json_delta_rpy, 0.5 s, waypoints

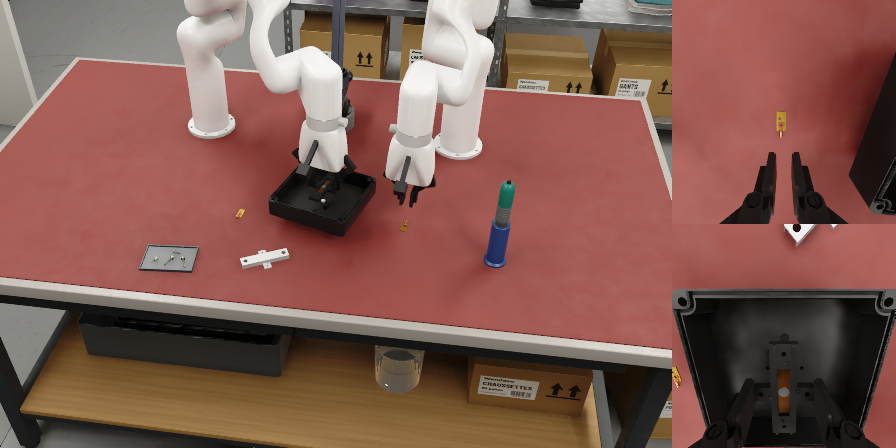R 383 29 857, 1 -1 -100, -29 -96 0, 57. L 378 219 835, 0 -2 -100, -17 -99 2, 15. Camera 1718 254 1869, -76 -11 -64, -15 99 0

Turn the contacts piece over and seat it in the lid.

{"right": {"position": {"x": -0.2, "y": -0.8, "z": -1.6}, "rotation": {"roll": 0.0, "pitch": 0.0, "yaw": 0.1}, "grip": 0.54}, "left": {"position": {"x": -1.2, "y": 1.4, "z": -5.5}, "rotation": {"roll": 0.7, "pitch": 0.0, "yaw": 0.0}}}
